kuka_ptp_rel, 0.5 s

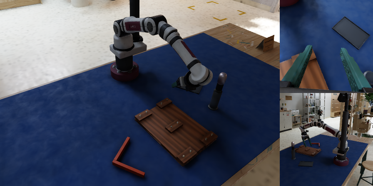R joints 0 63 52 -32 135 -29, 394 76 139, -63 30 -71, 40 92 3, 60. Camera 923 -510 741, -63 42 -65, 55 83 1

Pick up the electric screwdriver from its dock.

PTP_REL {A1 3.86, A2 0.47, A3 -1.15, A4 16.68, A5 -4.19, A6 15.93}
